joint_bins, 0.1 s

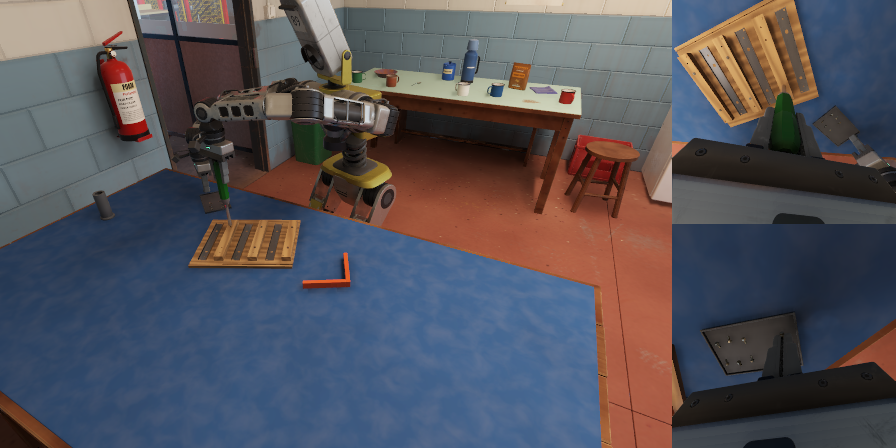R joints 58 68 -71 105 -104 81 55, 411 -336 38, 3 2 -100, -32 -95 -3, 2. L joints 110 -2 -107 65 -65 83 72, 482 -50 208, 0 1 -100, 17 -99 0, 28. Torso joints 357. Base. Camera 977 959 734, -59 -60 -55, -71 70 -1

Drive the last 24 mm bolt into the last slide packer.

124 135 131 136 133 111 112 0 127 128 128 128 127 127 128 0 128 128 128 128
